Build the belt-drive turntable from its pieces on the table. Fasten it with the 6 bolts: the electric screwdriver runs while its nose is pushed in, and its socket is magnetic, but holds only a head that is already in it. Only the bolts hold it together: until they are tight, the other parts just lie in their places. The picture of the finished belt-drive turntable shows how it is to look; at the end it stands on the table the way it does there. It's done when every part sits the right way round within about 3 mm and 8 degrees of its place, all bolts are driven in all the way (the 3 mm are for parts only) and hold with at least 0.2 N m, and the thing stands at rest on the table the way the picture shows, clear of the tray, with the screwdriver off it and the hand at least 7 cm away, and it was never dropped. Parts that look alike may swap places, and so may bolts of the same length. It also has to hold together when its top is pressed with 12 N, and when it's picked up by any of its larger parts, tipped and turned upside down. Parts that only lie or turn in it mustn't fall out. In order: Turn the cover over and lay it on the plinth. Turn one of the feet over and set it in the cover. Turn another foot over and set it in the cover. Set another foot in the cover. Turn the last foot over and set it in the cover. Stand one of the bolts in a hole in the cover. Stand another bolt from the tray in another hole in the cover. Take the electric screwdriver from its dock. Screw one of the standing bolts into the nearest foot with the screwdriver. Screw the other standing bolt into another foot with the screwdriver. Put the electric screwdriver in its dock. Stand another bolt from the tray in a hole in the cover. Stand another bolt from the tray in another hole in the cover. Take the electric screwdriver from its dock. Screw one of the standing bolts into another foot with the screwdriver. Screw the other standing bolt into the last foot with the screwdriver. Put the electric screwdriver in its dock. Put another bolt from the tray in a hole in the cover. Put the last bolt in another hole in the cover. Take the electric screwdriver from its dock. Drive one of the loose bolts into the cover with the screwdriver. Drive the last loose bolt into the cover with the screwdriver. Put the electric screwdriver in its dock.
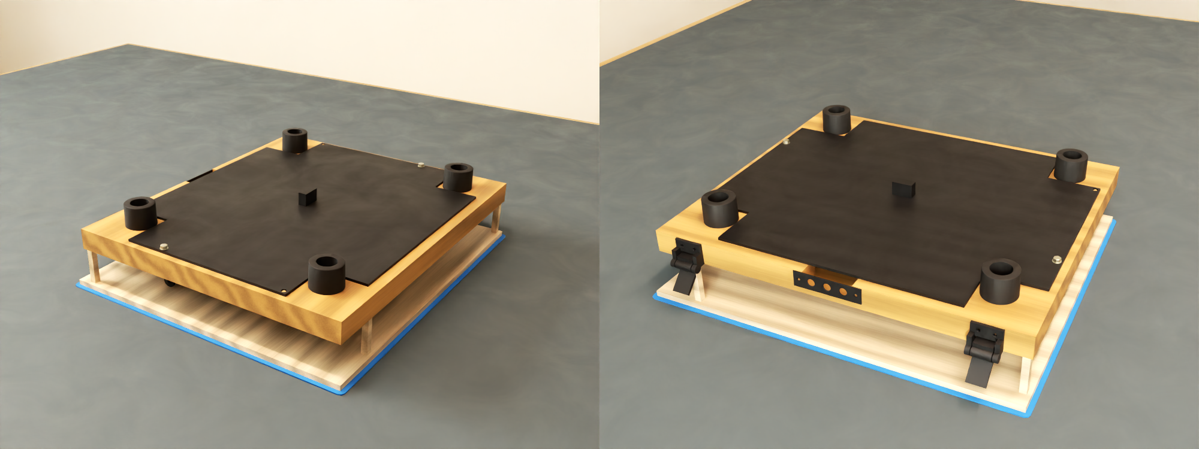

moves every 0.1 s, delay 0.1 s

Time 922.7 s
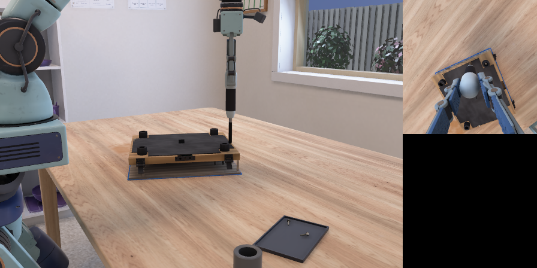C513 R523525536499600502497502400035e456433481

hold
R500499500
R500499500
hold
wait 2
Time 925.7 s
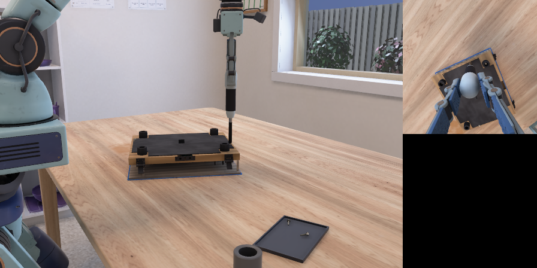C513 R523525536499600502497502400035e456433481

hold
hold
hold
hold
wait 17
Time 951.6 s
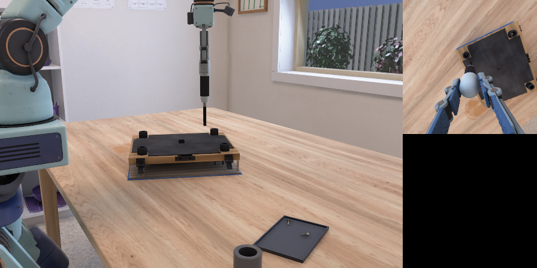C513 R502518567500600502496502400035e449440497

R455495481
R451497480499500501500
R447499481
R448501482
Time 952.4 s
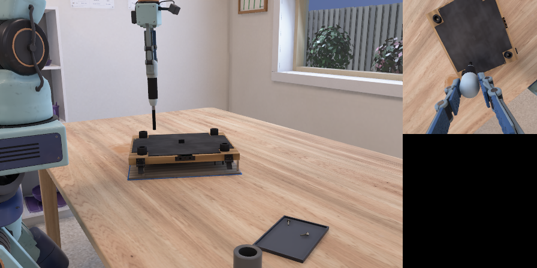C513 R461518552500600502497502400035e425418476

R475500490
R481502493
R488505496
R493504498
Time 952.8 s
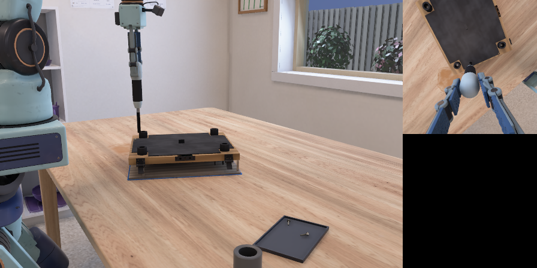C513 R451519548499600502497502400035e421415471

R497502499
hold
hold
hold
hold
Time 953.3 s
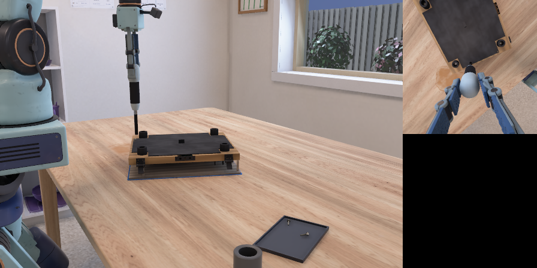C513 R450520548499600502497502400035e420415471

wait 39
R499500501
R498501502
R497503502
R498504502
R499503501
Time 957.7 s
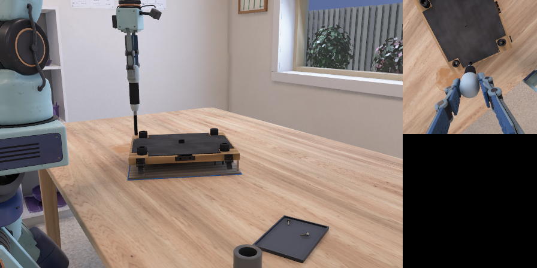C513 R449521548499600502497502400035e421416472

R499502501
R499502500
R499502500
R500502500
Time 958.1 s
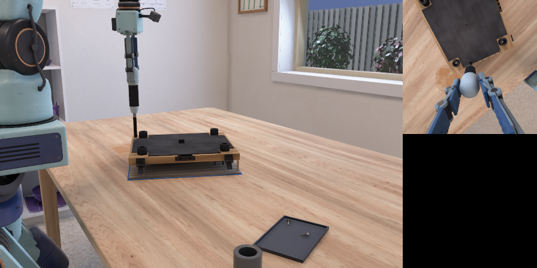C513 R449523549499600502497502400035e421416473

hold
R501501500
R501501499
hold
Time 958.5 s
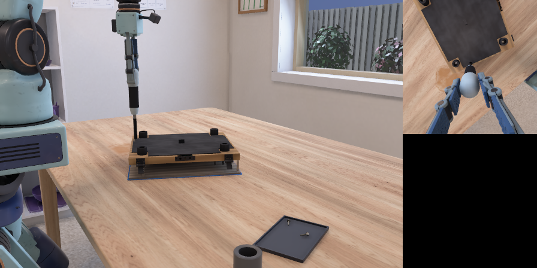C513 R449524549499600502497502400035e421416473

R500499500
hold
hold
hold
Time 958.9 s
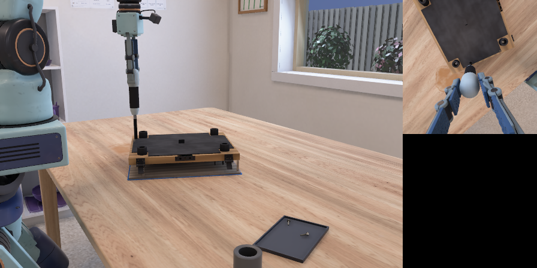C513 R449524549499600502497502400035e421416473

hold
hold
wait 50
R499499499
R497500499
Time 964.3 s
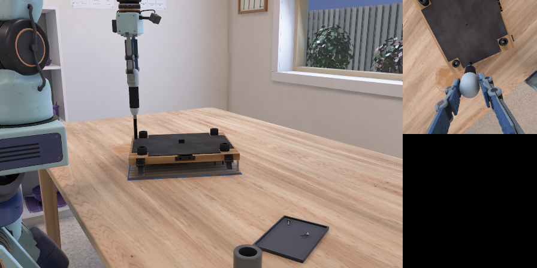C513 R449524549499600502497502400035e421416473

R497500499
R497500498
R499500498
R501500499
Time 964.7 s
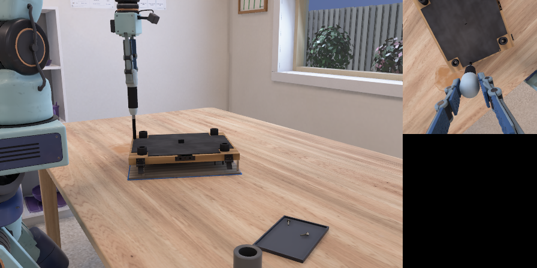C513 R448524548499600502497502400035e420416472

R502500502
R501500503
R500500503
R498500501
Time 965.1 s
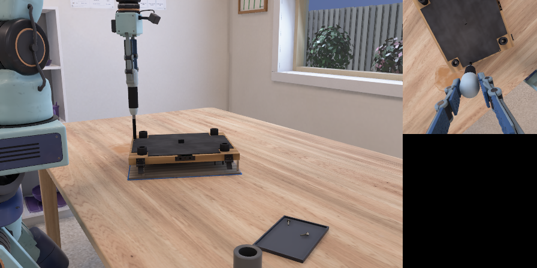C513 R449524549499600501497501400035e421416473

R497500500
R498499499
R500499498
R501499498
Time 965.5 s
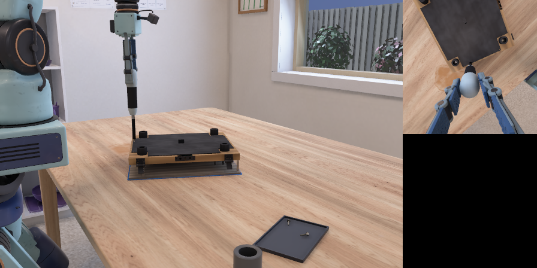C513 R448524549499600502497502400035e421416473

R501500499500495500500
R501500501500488500500
R500500501500483500500
R500500501500481500500
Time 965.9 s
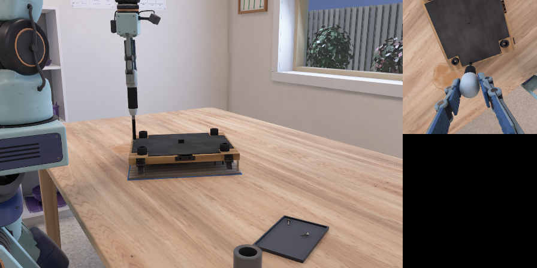C513 R448524549499600501509502400035e421416473

R500499500500481500500
R500499500500481500500
R500500500500485500500
hold
